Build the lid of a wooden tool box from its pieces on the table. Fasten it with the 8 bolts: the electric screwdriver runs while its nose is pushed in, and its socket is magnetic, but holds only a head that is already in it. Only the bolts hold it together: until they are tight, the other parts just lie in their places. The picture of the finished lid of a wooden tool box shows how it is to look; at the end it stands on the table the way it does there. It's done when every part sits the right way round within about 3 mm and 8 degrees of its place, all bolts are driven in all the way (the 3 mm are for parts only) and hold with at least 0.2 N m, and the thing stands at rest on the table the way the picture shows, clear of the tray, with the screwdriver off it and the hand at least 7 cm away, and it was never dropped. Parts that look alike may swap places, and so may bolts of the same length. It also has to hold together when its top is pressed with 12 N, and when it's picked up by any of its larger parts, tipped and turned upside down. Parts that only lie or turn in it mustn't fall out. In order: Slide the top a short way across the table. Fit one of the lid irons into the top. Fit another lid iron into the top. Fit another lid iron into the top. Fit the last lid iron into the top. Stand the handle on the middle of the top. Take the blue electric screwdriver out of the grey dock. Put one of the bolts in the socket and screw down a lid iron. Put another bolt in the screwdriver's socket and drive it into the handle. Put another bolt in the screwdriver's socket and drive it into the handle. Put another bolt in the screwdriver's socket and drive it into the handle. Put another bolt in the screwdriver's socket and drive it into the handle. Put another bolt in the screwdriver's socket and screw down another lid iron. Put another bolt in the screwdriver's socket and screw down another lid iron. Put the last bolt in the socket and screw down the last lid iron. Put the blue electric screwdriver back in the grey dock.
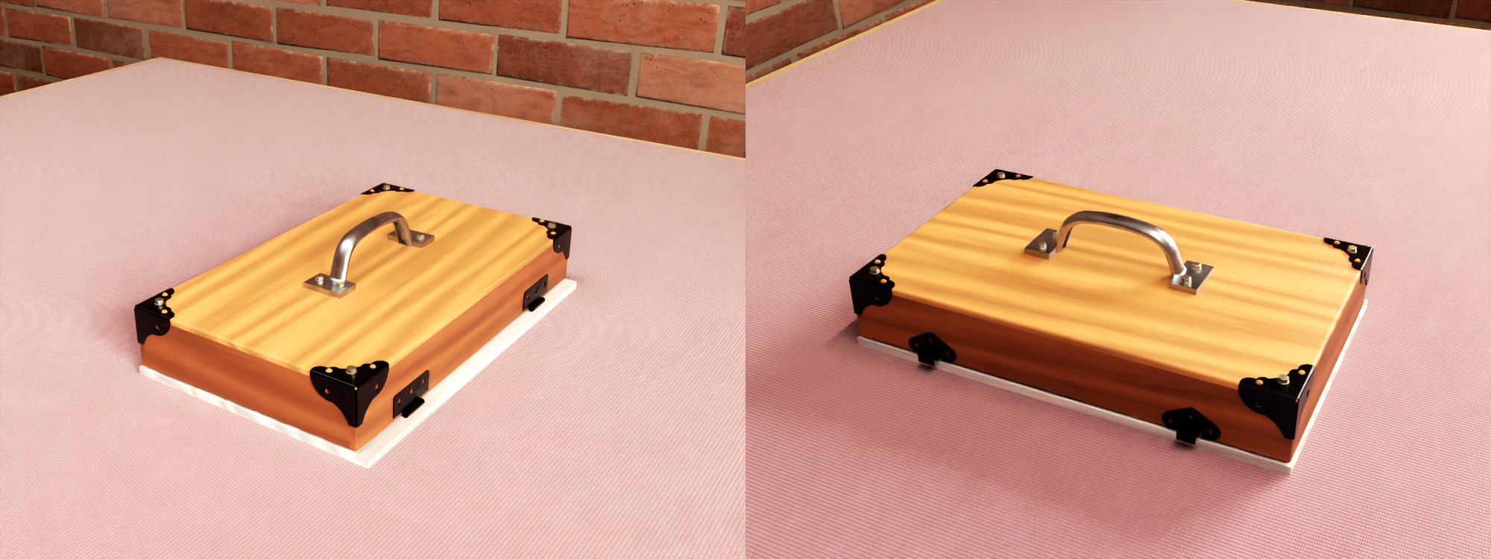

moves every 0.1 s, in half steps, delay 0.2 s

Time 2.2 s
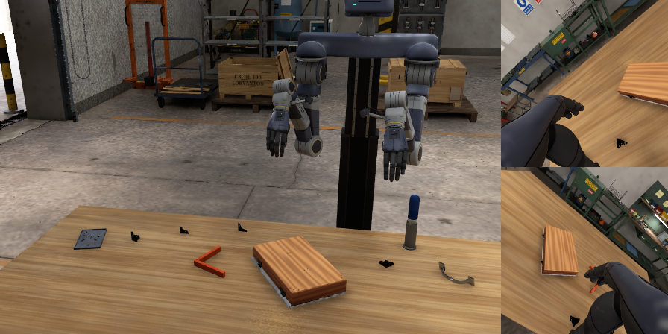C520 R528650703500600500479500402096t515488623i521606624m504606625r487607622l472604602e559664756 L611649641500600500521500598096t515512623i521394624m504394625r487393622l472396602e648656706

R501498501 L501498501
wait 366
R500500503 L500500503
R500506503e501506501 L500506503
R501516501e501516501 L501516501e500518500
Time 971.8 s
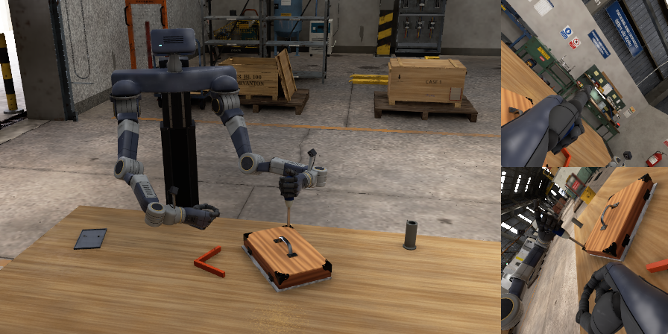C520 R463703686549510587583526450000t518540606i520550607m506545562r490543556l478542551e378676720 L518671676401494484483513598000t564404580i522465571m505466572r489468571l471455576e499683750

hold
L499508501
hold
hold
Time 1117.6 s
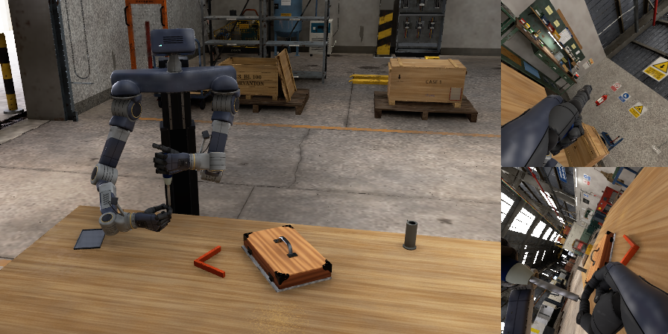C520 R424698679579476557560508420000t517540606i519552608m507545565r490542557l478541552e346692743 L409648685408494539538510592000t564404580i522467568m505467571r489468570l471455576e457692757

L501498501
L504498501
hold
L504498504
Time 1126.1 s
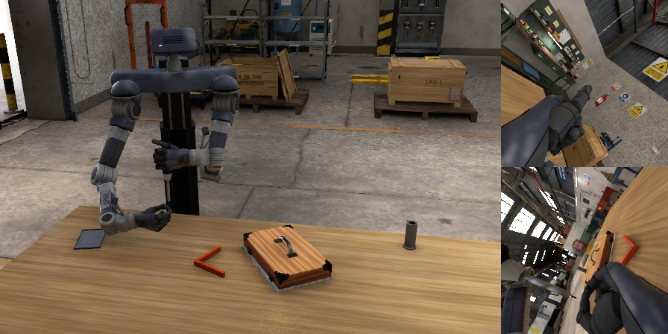C520 R424698679579476557560508420000t517540606i520551607m507545563r490543556l478542551e346692744 L409644685408494539538510592000t564404580i522467568m505467571r489468570l471455576e457691756

hold
hold
hold
hold
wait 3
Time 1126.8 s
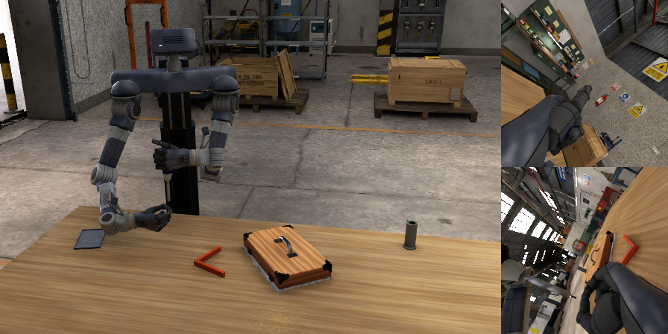C520 R424698679579476557560508420000t517540606i520551607m507545563r490543556l478542551e346692744 L409644685408494539538510592000t564404580i522467568m505467571r489468570l471455576e457691756

hold
hold
hold
hold
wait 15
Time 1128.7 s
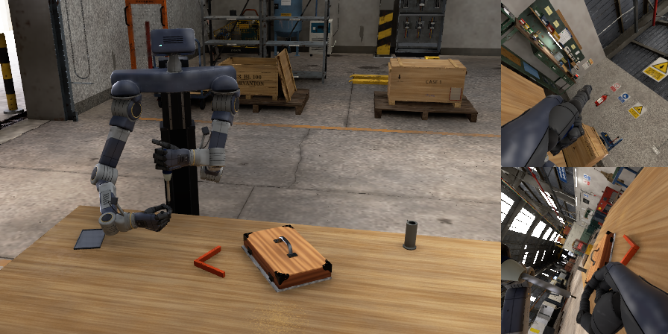C520 R424698679579476557560508420000t517540606i520551607m507545563r490543556l478542551e346692744 L409644685408494539538510592000t564404580i522467568m505467571r489468570l471455576e457691756

hold
hold
hold
hold
hold
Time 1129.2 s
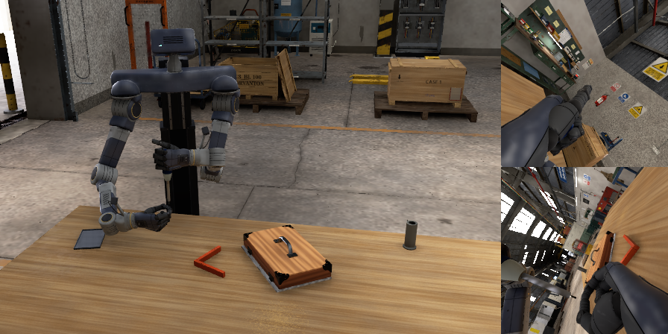C520 R424698679579476557560508420000t517540606i520551607m507545563r490543556l478542551e346692744 L409644685408494539538510592000t564404580i522467568m505467571r489468570l471455576e457691756

hold
hold
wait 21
L509494502501496499500
L520488505505490497500
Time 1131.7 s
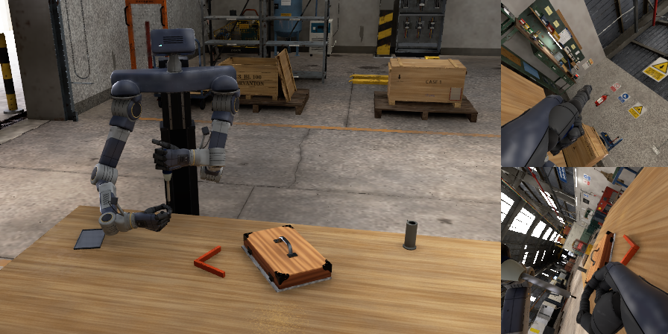C520 R424698679579476557560508420000t517540606i520551607m507545563r490543556l478542551e346692744 L409644685408494539538510592000t564404580i522467568m505467571r489468570l471455576e457691756

L533484505510484495500
L540484503511480494500
L547480504515476492500
L551480506518472492500
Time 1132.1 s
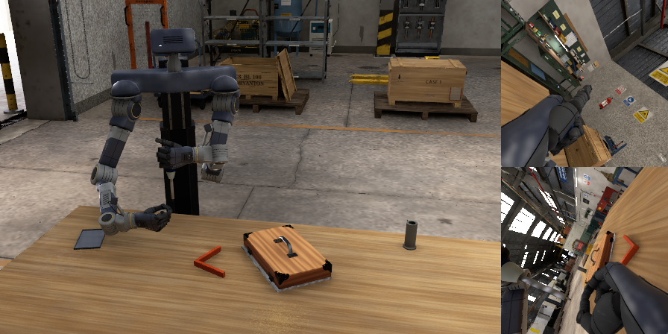C520 R424698679579476557560508420000t517540606i520551607m507545563r490543556l478542551e346692744 L415642685404494528528503596000t564404580i522467568m505467571r489468570l471455576e458693758

L554478505516470491500
L554476505516470491500
L551476506515470489500
L548478506513470488500
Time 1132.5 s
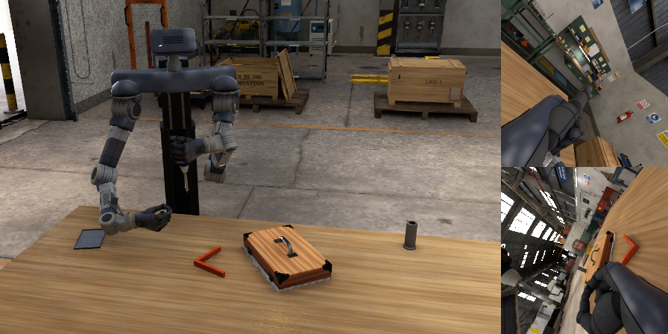C520 R424698679579476557560508420000t517540606i520551607m507545563r490543556l478542551e346692743 L425638684400497509509491599000t564404580i522467568m505467571r489468570l471455576e461694759

L546478506512468487500
L541478505513468485500
L540478503512470484500
L540480503510468485500e497478468
